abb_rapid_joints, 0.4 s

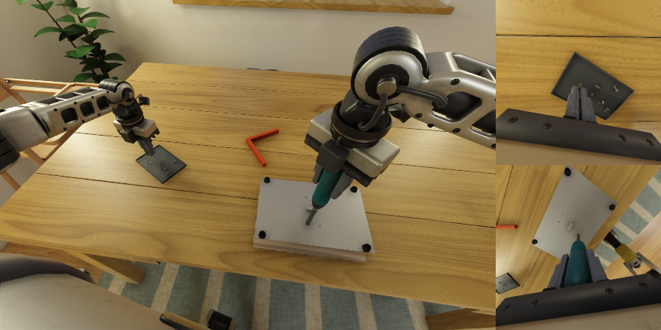R joints 80 24 -77 112 -95 101 120, 365 -45 227, 0 0 -100, -56 -83 0, 31. L joints 52 58 -62 62 -102 75 -2, 471 472 40, 1 -4 -100, -5 -100 4, 2. Torso joints 431. Base. Head 18 50. Camera 114 24 539, 61 20 -77, 31 -95 0
T_ROB_R: MoveAbsJ [80.1,24.1,-77.4,112.1,-95.3,101.0,120.1], vmax, fine, tool0;
T_ROB_R: g_MoveTo 30.9;
T_ROB_L: MoveAbsJ [51.6,57.9,-62.5,61.9,-102.3,75.2,-2.3], vmax, fine, tool0;
T_ROB_L: g_MoveTo 1.7;
Set_torso [430.9];
Set_base [0.0,0.0,0.0];
Set_head [17.9,50.0];

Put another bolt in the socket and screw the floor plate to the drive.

T_ROB_R: MoveAbsJ [83.8,22.6,-73.2,107.8,-90.2,98.6,109.9], vmax, fine, tool0;
T_ROB_R: g_MoveTo 20.9;
T_ROB_L: MoveAbsJ [47.5,61.6,-57.0,71.5,-85.9,76.5,-31.0], vmax, fine, tool0;
T_ROB_L: g_MoveTo 0.0;
Set_torso [426.5];
Set_base [0.1,0.1,0.0];
Set_head [17.8,50.0];
